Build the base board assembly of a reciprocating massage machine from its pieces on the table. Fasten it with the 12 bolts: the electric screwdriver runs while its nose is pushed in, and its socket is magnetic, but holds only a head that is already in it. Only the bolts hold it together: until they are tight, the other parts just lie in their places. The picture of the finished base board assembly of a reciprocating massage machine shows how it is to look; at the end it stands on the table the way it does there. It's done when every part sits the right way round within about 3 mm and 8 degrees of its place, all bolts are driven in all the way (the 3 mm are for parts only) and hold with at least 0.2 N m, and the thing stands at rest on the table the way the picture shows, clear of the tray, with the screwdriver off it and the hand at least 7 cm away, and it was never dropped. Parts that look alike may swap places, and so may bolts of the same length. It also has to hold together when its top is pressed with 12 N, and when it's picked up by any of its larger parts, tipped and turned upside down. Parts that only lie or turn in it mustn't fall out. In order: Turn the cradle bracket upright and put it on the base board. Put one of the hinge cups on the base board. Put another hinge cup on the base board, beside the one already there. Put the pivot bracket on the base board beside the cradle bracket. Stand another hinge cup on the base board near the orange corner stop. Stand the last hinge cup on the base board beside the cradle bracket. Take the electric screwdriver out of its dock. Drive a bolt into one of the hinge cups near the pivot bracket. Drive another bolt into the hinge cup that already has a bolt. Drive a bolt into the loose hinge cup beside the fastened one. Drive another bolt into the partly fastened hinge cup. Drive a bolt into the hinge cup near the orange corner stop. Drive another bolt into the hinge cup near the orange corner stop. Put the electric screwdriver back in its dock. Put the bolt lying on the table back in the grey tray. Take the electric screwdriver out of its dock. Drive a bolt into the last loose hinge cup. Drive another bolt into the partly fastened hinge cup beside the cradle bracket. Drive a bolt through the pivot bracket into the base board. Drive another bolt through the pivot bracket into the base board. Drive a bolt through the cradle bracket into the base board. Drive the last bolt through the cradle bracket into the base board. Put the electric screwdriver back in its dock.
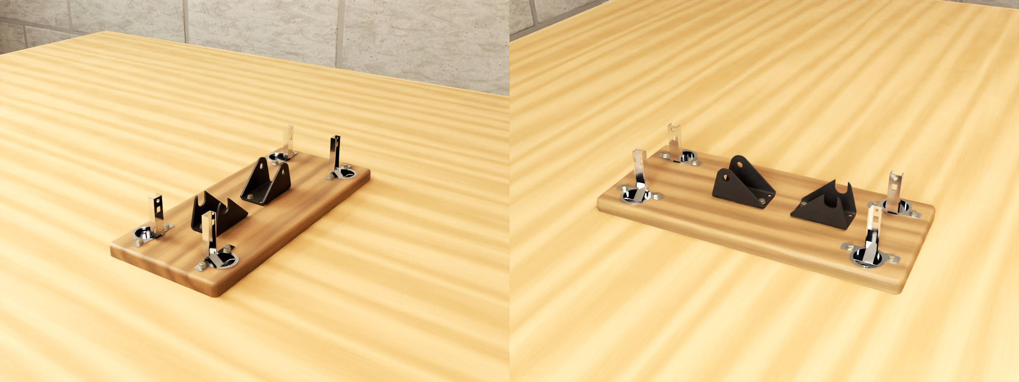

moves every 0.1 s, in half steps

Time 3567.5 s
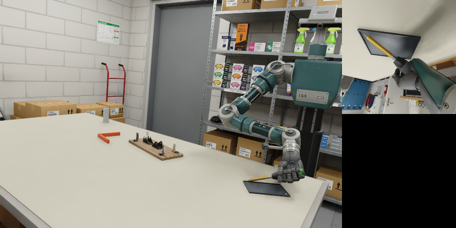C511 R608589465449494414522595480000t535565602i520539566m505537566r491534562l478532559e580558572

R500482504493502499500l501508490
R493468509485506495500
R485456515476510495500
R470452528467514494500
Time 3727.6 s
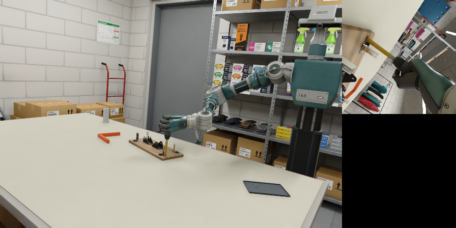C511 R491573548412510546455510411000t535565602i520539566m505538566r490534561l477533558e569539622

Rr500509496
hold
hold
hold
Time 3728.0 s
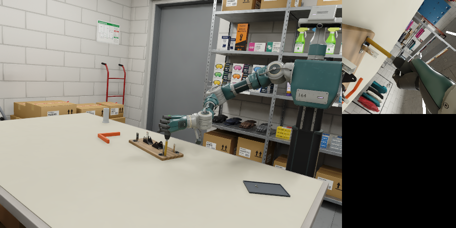C511 R491573548412510546455510411000t535565602i520539566m506538566r491535561l477533558e569539622

Rm500507493
hold
Rl501507491
Rr498508496
hold
hold
hold
hold
Rl500507492
hold
hold
hold
hold
Ri500508491
Rr500509496
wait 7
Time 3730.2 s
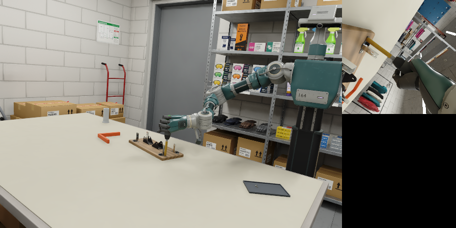C511 R491573548412510546455510411000t535565602i520539566m506538566r491535561l478533558e569539622

Rr498508496
Rm499508494
hold
hold
hold
hold
Ri501507490
hold
Rm500508493
Rr500509496
hold
hold
Rm500508493
hold
hold
hold
Rl501507492
hold
Rr498508496
hold
hold
Rm501508494
Rl500507492
hold
hold
hold
Rm499507493
hold
Rr500509496
hold
hold
hold
hold
hold
hold
hold
Rr498508496
hold
Ri501508491
hold
hold
hold
hold
hold
hold
Rr500508496
hold
Rm500508494
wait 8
Rr498508495
Ri500507490m500507493
hold
Rl500507492
hold
Rr499509496
hold
hold
hold
hold
hold
Rr500509496
hold
hold
hold
hold
hold
hold
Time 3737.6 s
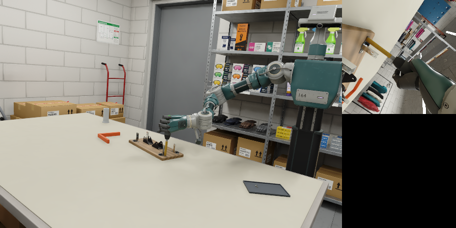C511 R491573548412510546455510411000t535565602i520539566m506538566r490534561l477533558e569539622

hold
Ri501508491r498509496
hold
Rm500508494
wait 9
Rr500508496
hold
hold
Ri501507490m499507493
hold
hold
Rl501507491
Rr499508496
hold
Rm500507493
hold
hold
Rr498508496l500507492
hold
Ri500508490
hold
Rm500508494
hold
hold
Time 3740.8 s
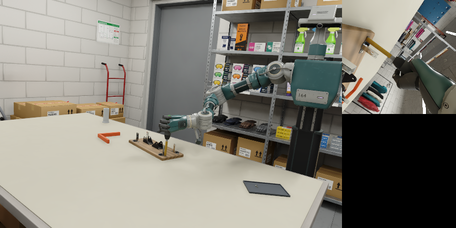C511 R491573548412510546455510411000t535565602i520539566m505538566r490534561l478533558e569539622

R504506500
R504502500501500502500r500509496
R508498499502500506500
R515494494505500511500
R526494489510500519500
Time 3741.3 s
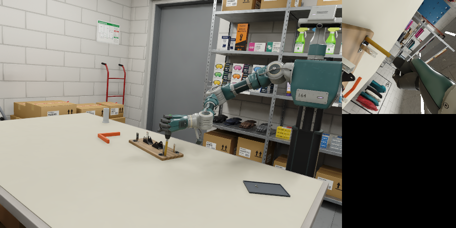C511 R492572548411507546455510411000t535565602i520539566m505538566r491534561l478533558e569540622

R536492483514500527500
R543494479516500532500
R545496479517500534500
R540494481515502531500
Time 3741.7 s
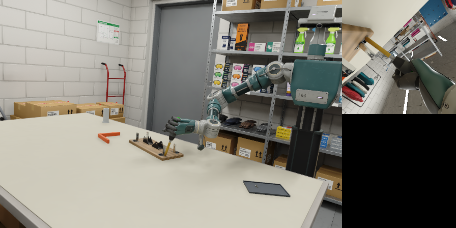C511 R499569544412483545453510412000t535565602i520539566m505538566r491534561l478533558e572545619

R532488484512502523500
R523474488506500515500r498508496
R513456495i501508491e489482505
R504444500500500500500m500507493
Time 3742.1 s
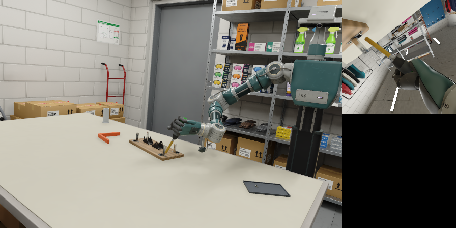C511 R504564541415470544452509413000t535565602i520539566m505538566r490534561l478533558e572546617

R504440498499498498500
R519452488498496494500
R539466475499496492500
R561484459498496490500
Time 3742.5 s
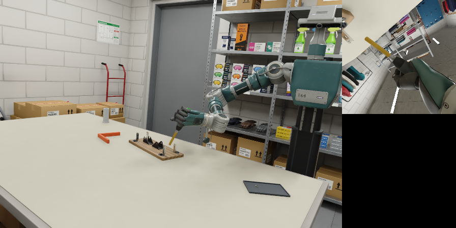C511 R508554539413474542454511412000t535565602i520539566m506538566r490534561l478533558e570543618

R574498449496494491500
R581506444495494489500
R583508445495494489500e512536458
R583508445495494489500
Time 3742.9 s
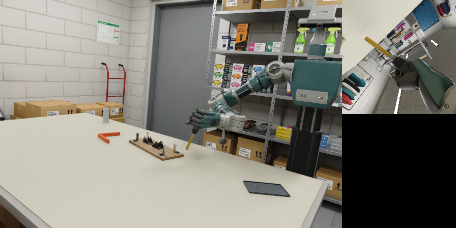C511 R524555527409482538459512409000t535565602i520539566m506538566r490534561l478533558e573551610

R583508445497494488500r499509496
R583508445497494488500
R582510443496492491500
R582510443495492489500e529532444
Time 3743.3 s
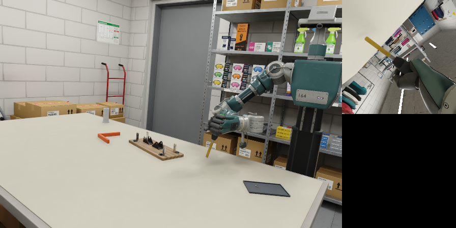C511 R542558514406490534465513407000t535565602i520539566m506538566r490534561l478533558e578560599

R581510446495494489500i501507490
R581510446495494489500
R582512443495494489500
R583512445493494490500r500508496e538524441
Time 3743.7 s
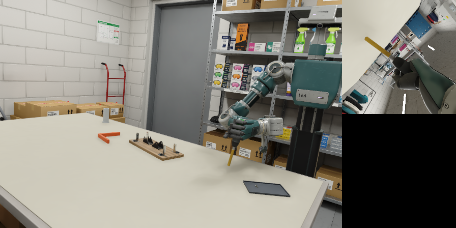C511 R559561502404499530471512405000t535565602i520539566m506538566r490534561l478533558e587567586

R581512446493492490500
R577514450495492489500
R566518457495494489500
R544526470496494491500r499508496
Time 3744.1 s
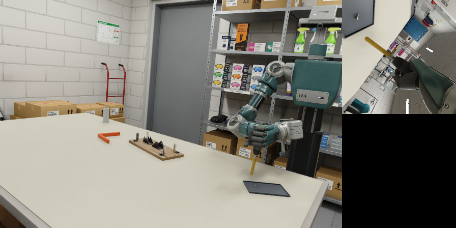C511 R575565491403507525476511403000t535565602i520539566m506538566r491534561l478533558e596571575

R523532484498496494500
R508528494498498496500
R503518501498498496500i500508490r498508496
R501508502
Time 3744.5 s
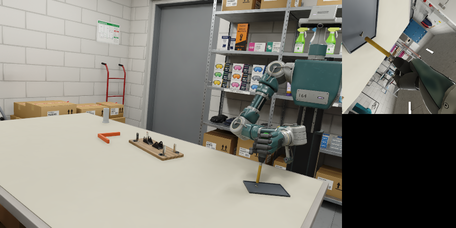C511 R578571488403510523478510403000t535565602i520539566m506538566r491534561l478533558e598572575

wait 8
Rm499508494
hold
hold
hold
Rr500509496
hold
hold
Rm500508493
hold
hold
hold
Rr498508496
hold
hold
hold
hold
hold
Ri501507490
Rm500508493
hold
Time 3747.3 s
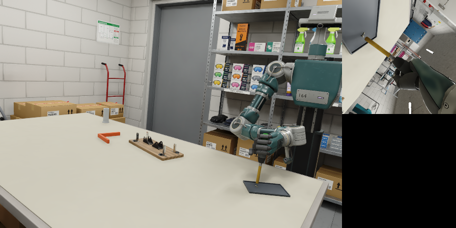C511 R578571488403511522479510403000t535565602i520539566m505538566r490534561l478533558e598572575

hold
hold
hold
hold
hold
hold
hold
Rr500508496
hold
hold
hold
hold
Rr499508496
hold
Rl500507493
Rr498508496
hold
Rl500507492
hold
hold
hold
hold
hold
hold
hold
hold
Ri500508491r500508496
hold
hold
hold
hold
hold
hold
Rr499508496l501507491
hold
hold
Ri501507490r498508496
Rl500507492
hold
hold
hold
hold
hold
hold
hold
hold
hold
Rr500508496
hold
hold
hold
hold
hold
hold
Rr498508496
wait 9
Rr499509496
Ri500508490
hold
hold
Rl500507493
hold
hold
hold
Rr500508496
hold
hold
hold
Rl500506492
hold
Rr499508495
hold
Ri501507490r498508496
Rl500507492
hold
hold
hold
hold
hold
Rl501507491
hold
hold
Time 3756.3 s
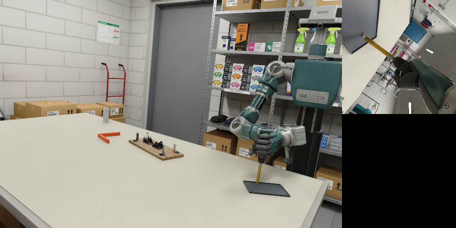C511 R578571488403511522479510403000t535565602i520539566m505538566r490534561l478533557e598572575

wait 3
Rl500507492
hold
R503500501r500509496
R502504499
R500506500
R500508500
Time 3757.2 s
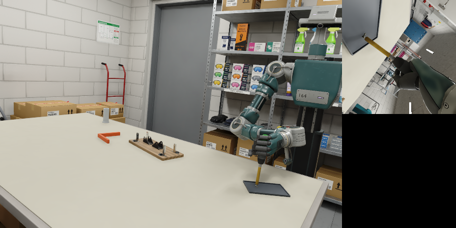C511 R578573488403511522479510403000t535565602i520539566m505538566r491535561l478533557e598572575

R501508502
R503506501497500499500
Rr498509496
hold
R502500499
hold
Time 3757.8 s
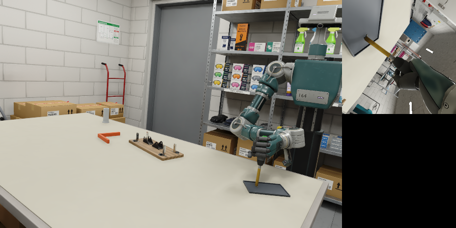C511 R577574488403511522479509403000t535565602i520539566m505538566r490534561l477533557e598573576

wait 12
Rl500507493
Ri500508491
hold
hold
hold
